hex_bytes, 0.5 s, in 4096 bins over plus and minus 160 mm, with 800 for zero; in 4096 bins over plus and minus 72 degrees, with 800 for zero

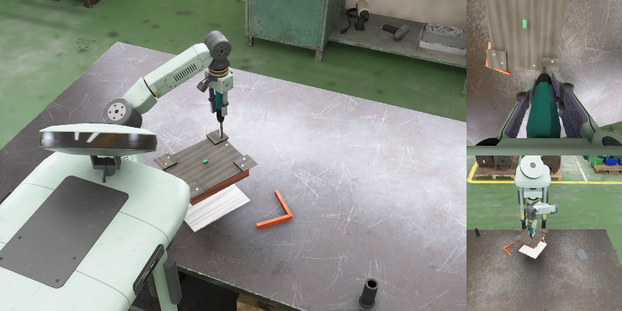R -58 1123 1413, 1 100 0, -67 0 74, 27. Base. Camera 1448, -1 69 73, 100 1 0

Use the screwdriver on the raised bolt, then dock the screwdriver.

8037FD794800800800FFF800800800
